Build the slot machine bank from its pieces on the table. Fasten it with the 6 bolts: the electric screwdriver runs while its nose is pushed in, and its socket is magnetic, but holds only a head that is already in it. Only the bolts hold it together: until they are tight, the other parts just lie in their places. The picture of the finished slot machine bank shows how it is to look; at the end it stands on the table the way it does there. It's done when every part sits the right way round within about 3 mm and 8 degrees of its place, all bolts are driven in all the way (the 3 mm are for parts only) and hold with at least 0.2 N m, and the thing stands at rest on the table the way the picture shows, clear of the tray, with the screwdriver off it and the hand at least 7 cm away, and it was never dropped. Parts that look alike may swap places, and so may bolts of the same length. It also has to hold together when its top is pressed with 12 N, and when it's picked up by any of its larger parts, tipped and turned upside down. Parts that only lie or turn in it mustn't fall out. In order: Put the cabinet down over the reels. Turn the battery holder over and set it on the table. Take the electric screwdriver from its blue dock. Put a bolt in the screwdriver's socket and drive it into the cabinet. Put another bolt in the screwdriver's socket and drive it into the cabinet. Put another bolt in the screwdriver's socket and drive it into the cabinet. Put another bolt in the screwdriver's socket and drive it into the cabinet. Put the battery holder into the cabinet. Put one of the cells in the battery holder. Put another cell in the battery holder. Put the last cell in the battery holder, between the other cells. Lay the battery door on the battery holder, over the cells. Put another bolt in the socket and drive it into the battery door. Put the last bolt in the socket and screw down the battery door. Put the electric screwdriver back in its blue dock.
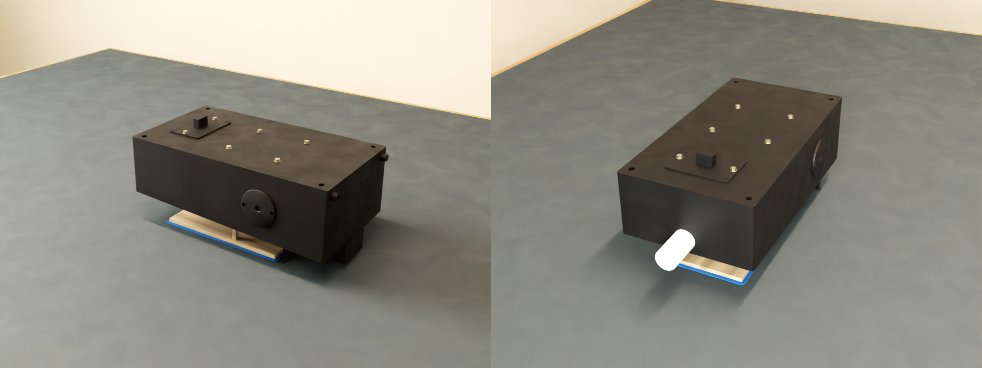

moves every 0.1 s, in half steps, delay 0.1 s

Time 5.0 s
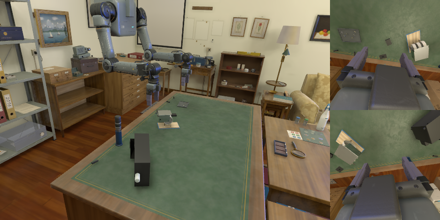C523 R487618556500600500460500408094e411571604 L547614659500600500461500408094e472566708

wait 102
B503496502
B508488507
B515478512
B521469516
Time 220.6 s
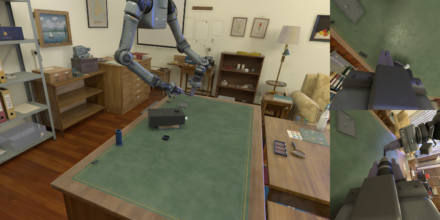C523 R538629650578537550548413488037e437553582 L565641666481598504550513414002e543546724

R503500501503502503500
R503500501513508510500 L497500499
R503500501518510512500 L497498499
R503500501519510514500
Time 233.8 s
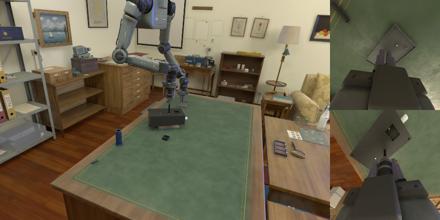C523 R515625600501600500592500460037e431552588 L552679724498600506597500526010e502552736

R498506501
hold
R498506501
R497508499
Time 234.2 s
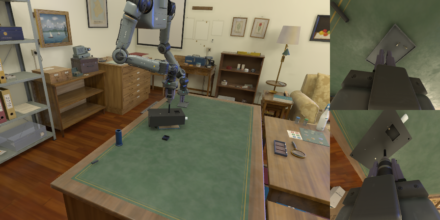C523 R515626600500600500592500460037e431552588 L552679724499600506597500526010e502552736

hold
hold
R498508501
hold
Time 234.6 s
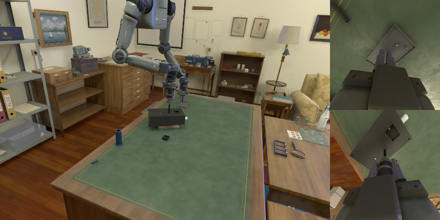C523 R515626600501600500592500460037e431552588 L552679724499600506597500526010e502552736

hold
R497508499
hold
hold
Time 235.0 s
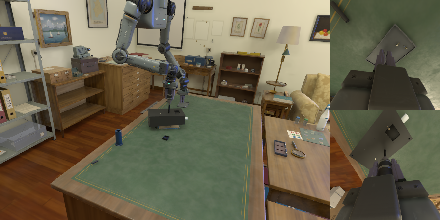C523 R515626600501600500592500460037e431552588 L552679724498600506597500526010e502552736

R498508501
R498510501
hold
hold
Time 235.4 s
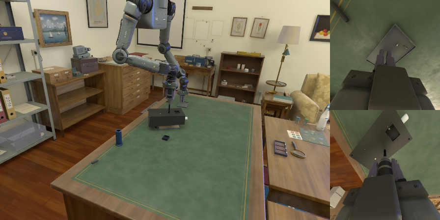C523 R515626600500600500592500460037e432552588 L552679724499600506597500526010e502552736

hold
hold
hold
hold
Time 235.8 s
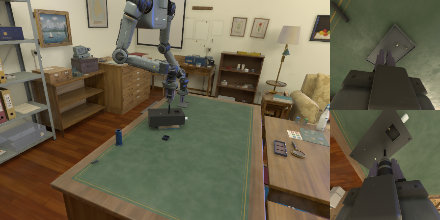C523 R515626600500600500592500460037e432552588 L552679724499600506597500526010e502552736

hold
hold
hold
hold
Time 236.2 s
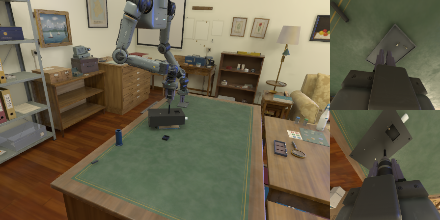C523 R515627600501600500592499460037e432552587 L552679724499600506597500526010e502552736

hold
hold
hold
hold
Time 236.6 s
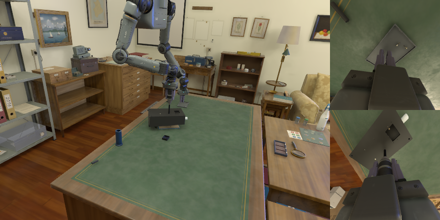C523 R515627600501600500592500461037e432552587 L552679724499600506597500526010e502552736

hold
hold
hold
hold
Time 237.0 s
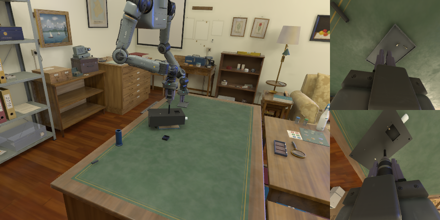C523 R515627600501600500592500460037e432552587 L552679724498600506597500526010e502552736

hold
hold
hold
hold
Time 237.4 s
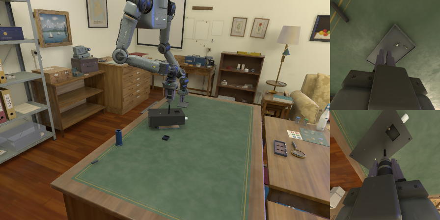C523 R515627600501600500592499460037e432552588 L552679724499600506597500526010e502552736

hold
hold
hold
hold
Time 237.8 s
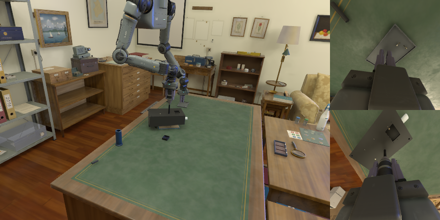C523 R515627600501600500592499460037e432552587 L552679724499600506597500526010e502552736

hold
hold
hold
hold
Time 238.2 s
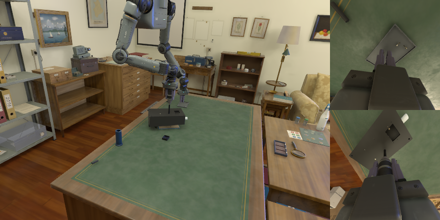C523 R515627600501600500592499460037e432552587 L552679724499600506597500526010e502552736

hold
hold
hold
hold
